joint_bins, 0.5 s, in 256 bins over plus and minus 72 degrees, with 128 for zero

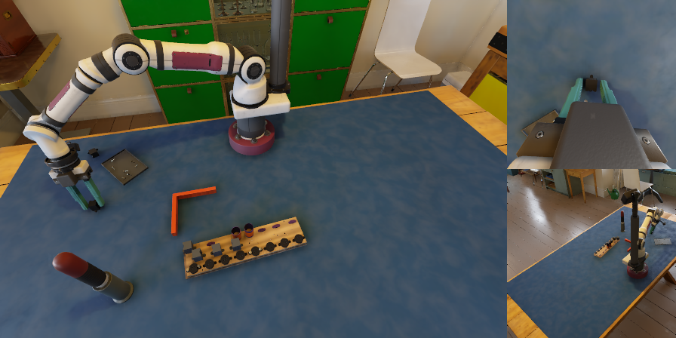R joints 75 67 56 0 66 -107, 197 -519 22, 25 2 -97, 6 -100 0, 33. Camera 654 -95 614, -63 9 -77, 18 98 -3

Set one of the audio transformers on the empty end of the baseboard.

127 126 129 128 128 129 2
